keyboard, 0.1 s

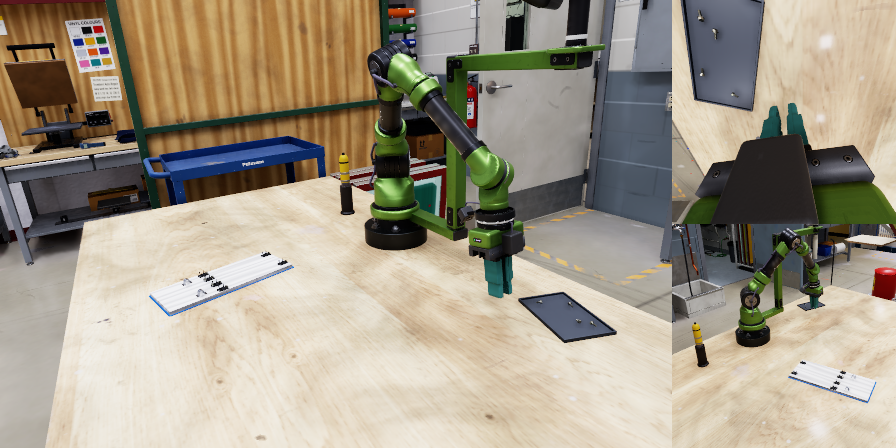R 274 424 772, 7 99 -11, -85 0 -52, 13. Camera 473, -3 33 94, 100 8 0

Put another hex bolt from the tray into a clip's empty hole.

> d19 f1 w1 q8
